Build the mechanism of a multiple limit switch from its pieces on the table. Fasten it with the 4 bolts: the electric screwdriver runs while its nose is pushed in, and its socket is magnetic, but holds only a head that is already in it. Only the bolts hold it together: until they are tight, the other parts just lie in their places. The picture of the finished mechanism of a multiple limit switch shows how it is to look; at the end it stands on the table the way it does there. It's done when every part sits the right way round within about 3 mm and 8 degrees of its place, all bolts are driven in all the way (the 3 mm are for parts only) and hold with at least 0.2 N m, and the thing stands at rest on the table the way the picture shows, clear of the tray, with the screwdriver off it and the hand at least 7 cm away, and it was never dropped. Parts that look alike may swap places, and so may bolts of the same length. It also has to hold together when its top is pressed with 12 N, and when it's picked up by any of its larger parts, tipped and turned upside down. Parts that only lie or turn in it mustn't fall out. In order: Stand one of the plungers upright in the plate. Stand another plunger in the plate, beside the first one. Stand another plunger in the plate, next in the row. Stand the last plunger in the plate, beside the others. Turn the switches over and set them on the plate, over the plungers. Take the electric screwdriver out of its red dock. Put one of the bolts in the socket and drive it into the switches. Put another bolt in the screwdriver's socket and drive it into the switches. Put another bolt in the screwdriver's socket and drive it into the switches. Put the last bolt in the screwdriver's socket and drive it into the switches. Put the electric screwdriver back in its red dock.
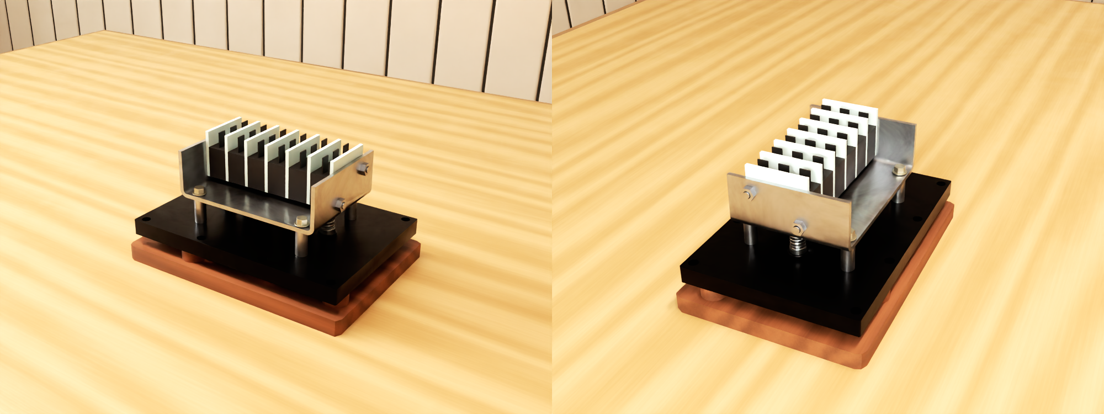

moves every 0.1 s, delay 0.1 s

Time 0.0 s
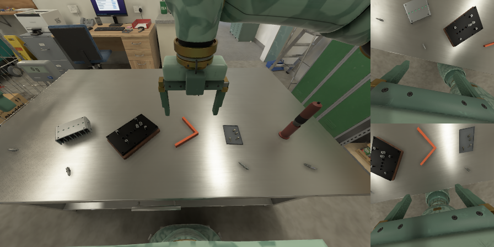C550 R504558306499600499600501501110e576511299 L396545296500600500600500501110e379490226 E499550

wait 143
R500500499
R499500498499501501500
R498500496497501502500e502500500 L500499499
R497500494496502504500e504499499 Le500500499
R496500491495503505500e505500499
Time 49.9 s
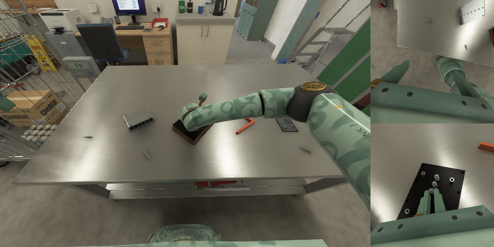C550 R515616356515573567597500477011e572549304 L396544296500600500600500501110e379489226 E499550

R500501499
Re499497501
hold
hold
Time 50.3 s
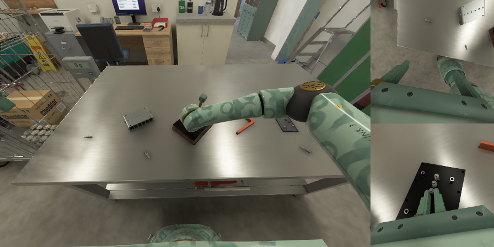C550 R515616356515573567597500477011e572548304 L396544296500600500600500501110e379489226 E499550

hold
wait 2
R500499499500500501514
R500499499500500501506
hold
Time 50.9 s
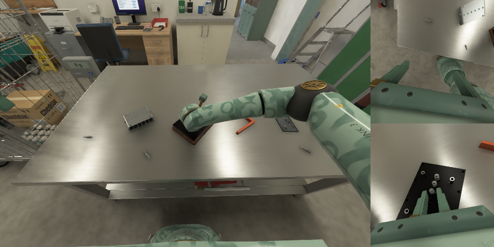C550 R515616355515573567597501477025e572548304 L396544296500600500600500501110e379489226 E499550

hold
R500499500
R499496497
R498492493
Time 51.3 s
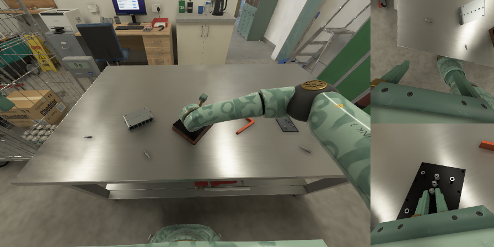C550 R515616355515573567597501477017e572548304 L396544296500600500600500501110e379489226 E499550

R498486489
R498481488
R498477490
R499477492
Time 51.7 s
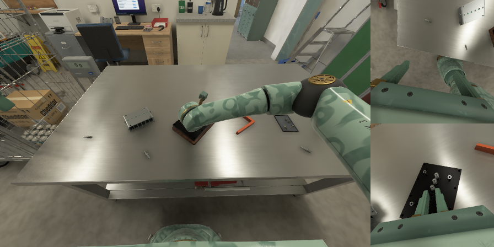C550 R514609351514573567597501478017e573545305 L396544296500600500600500501110e379489226 E499550

R500482495
R500487497
R499493498
hold
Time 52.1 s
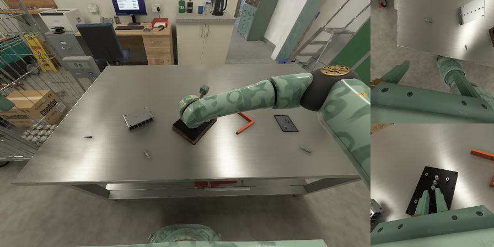C550 R514602349515573567597501477017e574540305 L396544296500600500600500501110e379489226 E499550

hold
hold
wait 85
E488500
E464500
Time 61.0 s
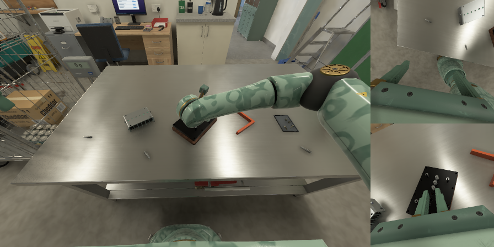C550 R513602349515573567597501478017e574540305 L396544296500600500600500502110e379489225 E499550

E439500
E429500
E441500
hold
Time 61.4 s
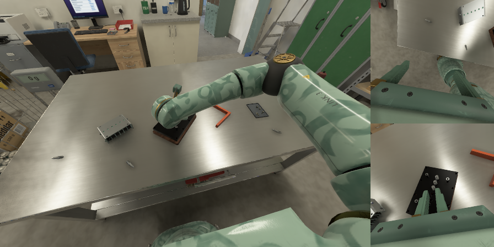C550 R484602349498573568600501502017e554540321 L384544269500600500597500525110e384489197 E485550

hold
hold
hold
hold
hold
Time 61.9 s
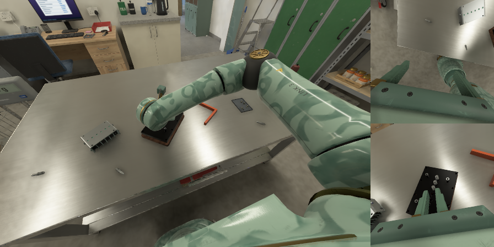C550 R474602347492573568599501510017e546540325 L381544259500600500594500534110e387489187 E480550

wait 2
R504500500499502500539
R511501500497504500500
R519502500494508500500
R528503501491512500500
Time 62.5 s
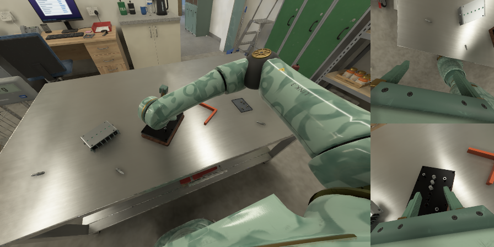C550 R478602347495575566600501506056e547540325 L381544259500600500594500534110e387489187 E480550

R537504502489515500500e522492502
R545505502486519501500
R548506501484521502500
R548506499484521503500
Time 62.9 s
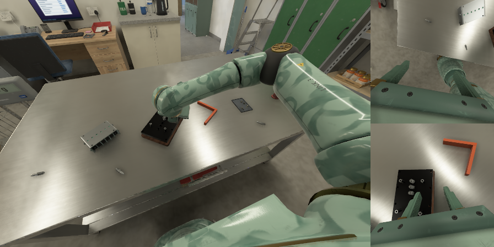C550 R495604348509586550598502480056e557537326 L381544259500600500594500534110e387489187 E480550

R548506498484521505500
R549505498485521506500
R549505498486521507500
R548505498486521508500
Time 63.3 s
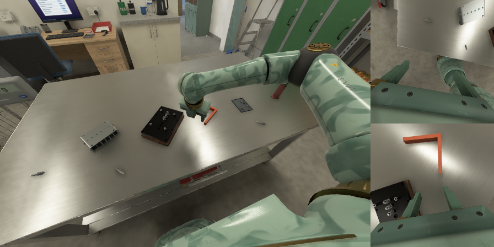C550 R516607347513596526587502450056e576537323 L381544259500600500594500534110e387489187 E480550

R547505499486522509500
R546504500487522510500
R545503500489521511500
R544504500490521512500
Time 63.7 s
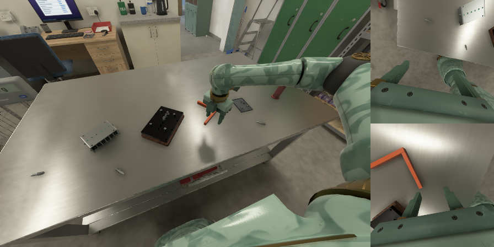C550 R537609347502600503566501425056e596539315 L381544259500600500594500534110e387489187 E480550

R543505501491521513500
R542504503492521514500
R542504504493521514500
R543504504495521515500
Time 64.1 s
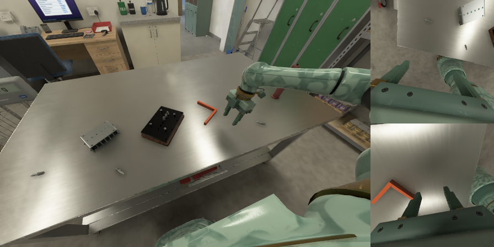C550 R556611348480598493538501407056e613541302 L381544259500600500594500534110e387489187 E480550

R544504504496520515500
R544503504497520515500
R543502505498521516500
R544502505500521516500
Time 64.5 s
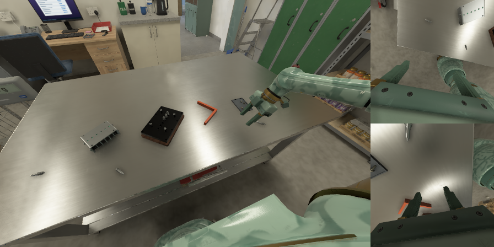C550 R575613350456590497507500400056e624543288 L381544259500600500594500534110e387489187 E480550

R544502506501521516500
R544502506502521516500
R535501505503517512500
R520501503502510506500
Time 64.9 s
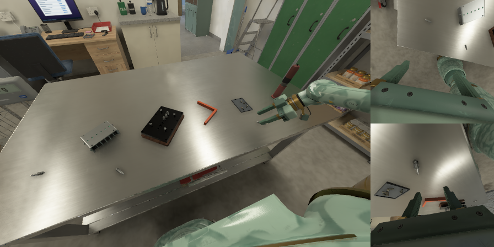C550 R595614352438577516475500403056e630542278 L381544259500600500594500534110e387489187 E480550

R509500502501505503500
R508499502501503502500
R509499501501503502500e501505496
R507500501501503503500 Le500499500
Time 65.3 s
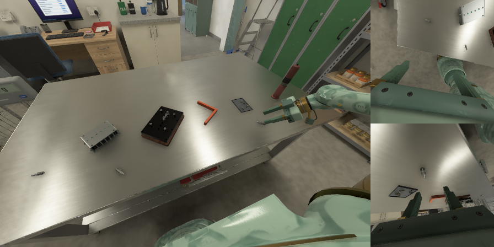C550 R600614353436573523467501406056e631542275 L381544259500600500594500534110e387489187 E480550

R506500502501503503500e501509495
R507501502501504503500
R507503500500504502500
R508499502501504503500
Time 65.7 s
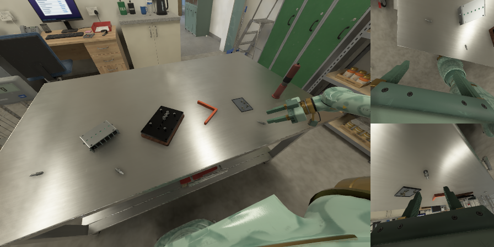C550 R603613353434570527462500407056e631544273 L381543258500600500594500534110e387489187 E480550

R508499500501504503500
R504499500
hold
hold
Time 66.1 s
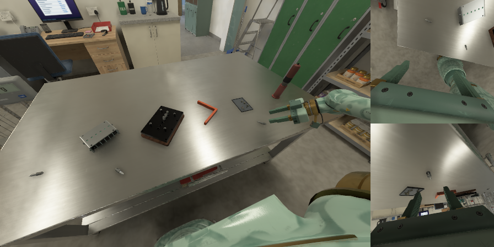C550 R606613353433568531458500409056e632547271 L381543258500600500594500534110e387489186 E480550

hold
hold
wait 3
Le483521500
hold
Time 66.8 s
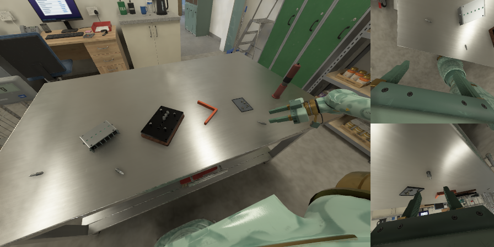C550 R606613353433568531458500409056e632547271 L381543258500600500594500534110e387489187 E480550

hold
hold
hold
hold
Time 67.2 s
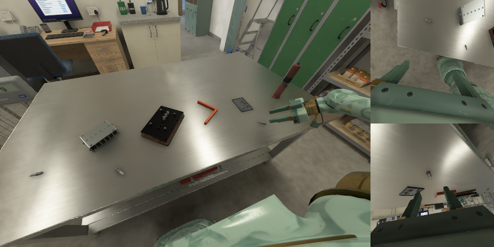C550 R606613353433568531458500409056e632547271 L381543258500600500594500534110e383494186 E480550

hold
hold
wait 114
R500500499500500500496
R500502499499500497500
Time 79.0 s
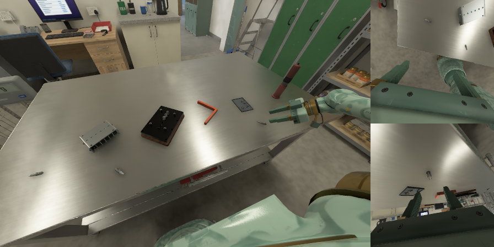C550 R606613353433568531458500409056e632547271 L381543258500600500594500534110e383494186 E480550

R499505500498501495496
R498508501497501493500
R499511500496501491496
R499510500496501491500
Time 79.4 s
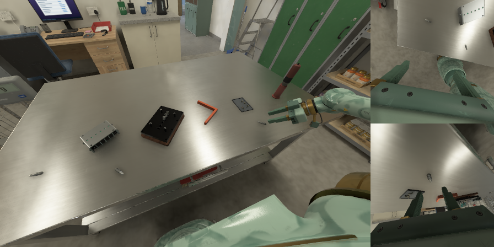C550 R605616353440574529457500410044e632546272 L381543258500600500594500534110e383494186 E480550

R499507499497500492500
R499504499498500495500
hold
R500500500
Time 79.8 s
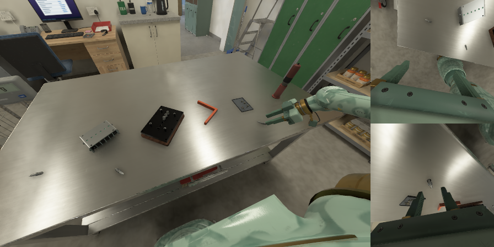C550 R605619353447581526457500410044e631545273 L381543258500600500594500534110e383494186 E480550

hold
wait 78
R500500500500500500493
R500504500
R501509500500500500488
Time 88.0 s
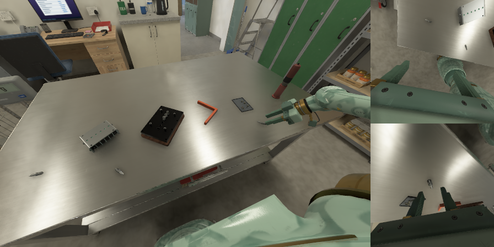C550 R605619353447581526457500410037e631545273 L381543258500600500594500534110e383494186 E480550

R501513500
R500514501500500500492
R500511500
R500507499
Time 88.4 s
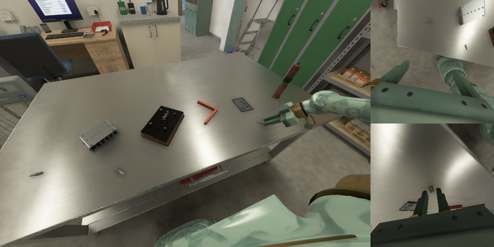C550 R605625354447581525457500410022e630544277 L381543258500600500594500534110e383494186 E480550

hold
R500500500
R500500500
R500500500500500500478
hold
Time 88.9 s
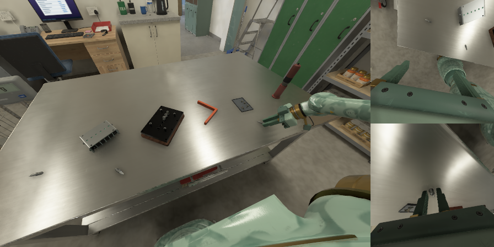C550 R605626354447581526457500410022e629544278 L381543258500600500594500534110e383494186 E480550

hold
hold
hold
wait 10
R500496499
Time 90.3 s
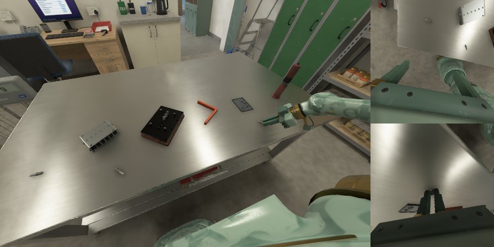C550 R605626354447581526457500410011e629544278 L381543258500600500594500534110e383494186 E480550

R500490499
R493486499499498499500
R481486498497494498500
R469488496496490496500
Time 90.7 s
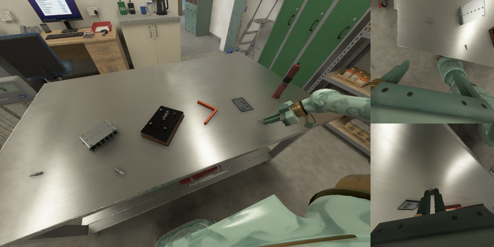C550 R601621353447582522461499408011e630544277 L381543258500600500594500534110e383494187 E480550

R460491494495486494500
R455494492495483494500
R453494492496481494500e488495524
R453494494497480494500
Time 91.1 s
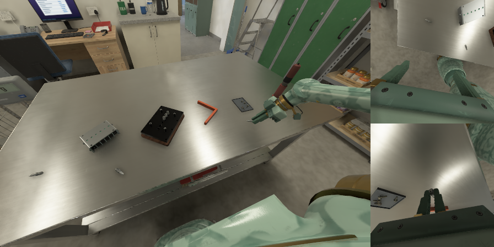C550 R582618350452588504484495401011e626541285 L381542258500600500594500534110e383494186 E480550

R455495494498480494500
R456494494500479494500e480494528
R455494494502478493500
R454495495503477493500
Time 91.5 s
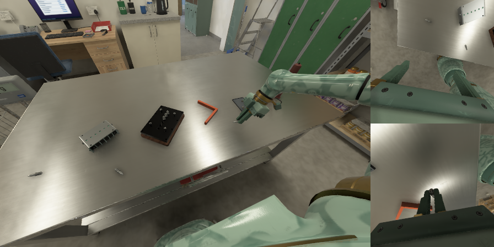C550 R564616349462592490512494401011e620538294 L381542258500600500594500534110e384494186 E480550

R454494496504476493500
R454493496507476493500
R456493497509476492500
R457493498510476492500
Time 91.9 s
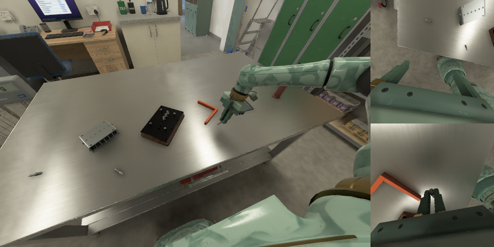C550 R541613347480597488550500414011e604534310 L381542258500600500594500534110e383494186 E480550

R457494498512476492500
R457494499515477492500
R456494500517477492500
R455493500518477491500
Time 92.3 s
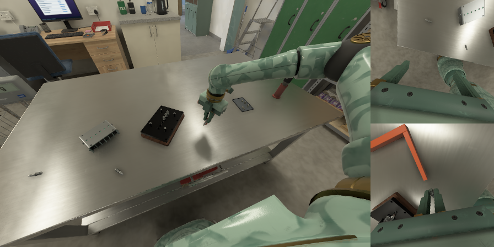C550 R524611347493600501575506434011e591530317 L381542258500600500594500534110e384494186 E480550

R456493500519479492500
R457493501521480492500
R457492502523480492500
R456490502524481493500
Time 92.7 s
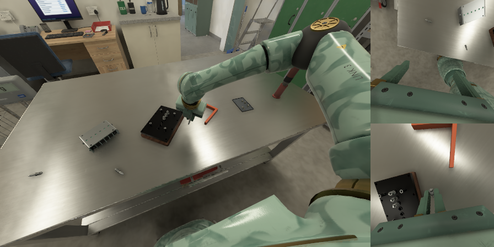C550 R502607348502594535595509469011e565525324 L381542258500600500594500534110e384494186 E480550

R456490502524483494500
R458490502525484494500
R458491503526485494500e453506494
R461493503525486495500e463521496
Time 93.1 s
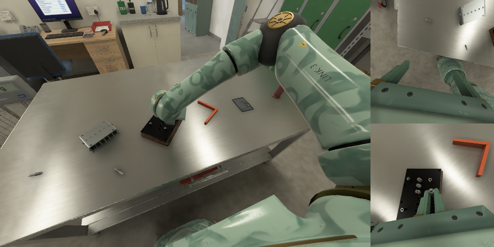C550 R484604348499577564600506494011e549524323 L381543258500600500594500534110e384494186 E480550

R468497501522489497500e475531499
R479504501515492498500e487534500
R491509501507496499500e498530501
R499509500e503522501
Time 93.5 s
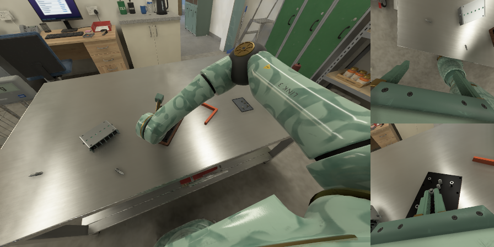C550 R472605349491557581599500510011e536538322 L381543258500600500594500534110e383494186 E480550

R502506500
hold
hold
hold
hold
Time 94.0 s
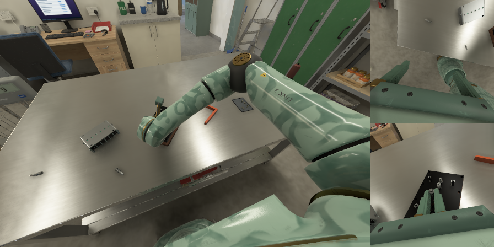C550 R472607349491557582599501510011e537541323 L381543258500600500594500534110e383494186 E480550

hold
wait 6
R501501500e501506500
R501503500500501500500e503511500
R500504501
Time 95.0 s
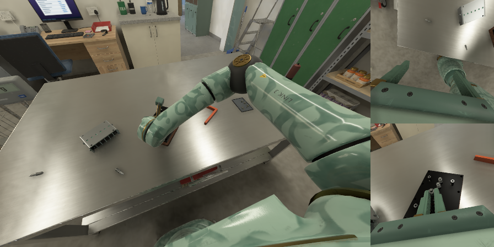C550 R472608349492557581600500509011e538543323 L381543258500600500594500534110e383494187 E480550

R500505501e502511500
R500505500
R501505500
R500505499
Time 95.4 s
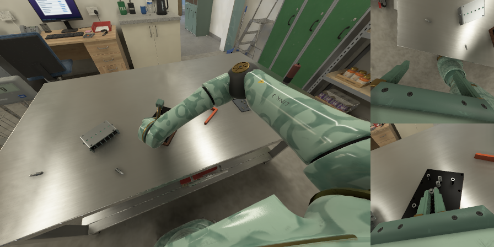C550 R472610349492557582600501509011e539546323 L381543258500600500594500534110e383494186 E480550

R500505499
R500504500
R500504500
R500505499
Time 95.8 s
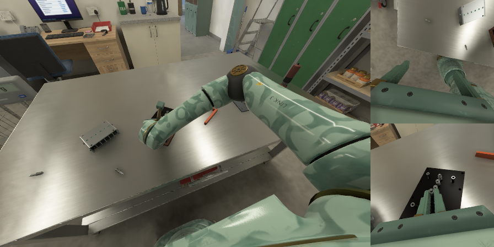C550 R472612350492557582600500509011e538548323 L381543258500600500594500534110e383494186 E480550

R500505500
R500505500
R500504500
R500503500
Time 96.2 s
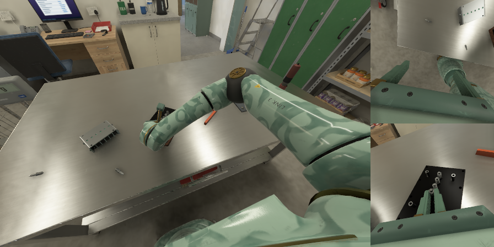C550 R472614350492557581600500509011e538549322 L381543258500600500594500534110e383494187 E480550

R499503500
hold
R500501500e503507500 L500500500
R500501500
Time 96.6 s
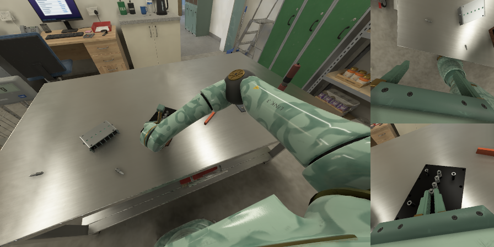C550 R472615350493557582600500509011e538551322 L381543258500600500594500534110e383494187 E480550

Re504509500
hold
hold
hold
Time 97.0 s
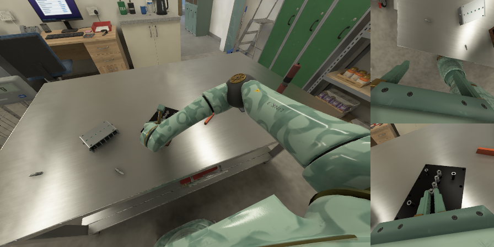C550 R472615349492557582600500509011e539553322 L381543258500600500594500534110e383494187 E480550

hold
R500501500500500500514
R500501500500500500506
hold
R500499500
hold
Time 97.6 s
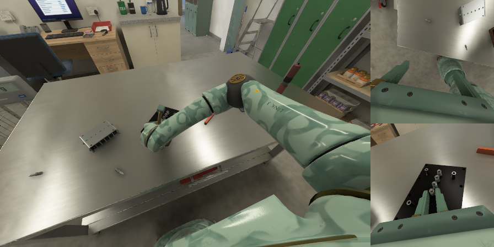C550 R472616349493557582600500509017e539554322 L381543258500600500594500534110e383494186 E480550

R501497497
R501495493
R501489488
R501483485
